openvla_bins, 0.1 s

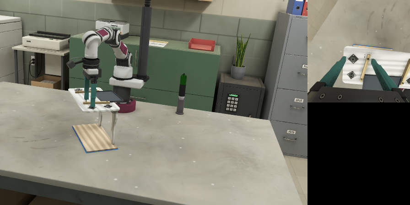R -261 -9 1371, -9 94 32, -44 -33 84, 80. Camera 669, 9 -94 -32

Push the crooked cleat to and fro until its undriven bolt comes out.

128 130 129 128 128 128 255
